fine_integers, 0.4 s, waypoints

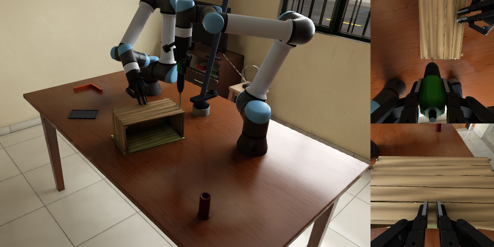R 390 -34 943, 14 70 -70, 98 -19 0, 14. L 260 103 1122, 2 0 -100, -20 -98 0, 33. Camera 1223 1163 1638, -60 -63 -49, -74 67 4
38958,-3428,94268,-19476,-16002,-8131,1412,26035,10256,112228,31254,-3120,260,3268

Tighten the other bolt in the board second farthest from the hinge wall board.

38881,-3418,94158,-19503,-16011,-8091,1410,26035,10256,111828,31228,-3133,135,2289
